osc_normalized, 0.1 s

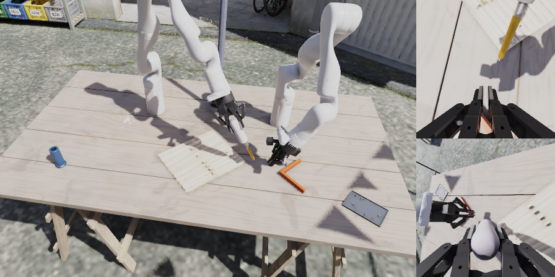R 390 121 229, 33 46 -82, 10 -88 -46, 35. L 410 288 73, -1 -45 -89, -99 -14 8, 8. Camera 1323 159 1017, -72 -12 -68, -16 99 0

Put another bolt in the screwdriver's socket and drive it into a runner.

[-0.045, -0.004, 0.007, -0.091, 0.005, -0.023, 0.41, 0.038, 0.079, 0.010, 0.005, 0.073, 0.131, 0.79]
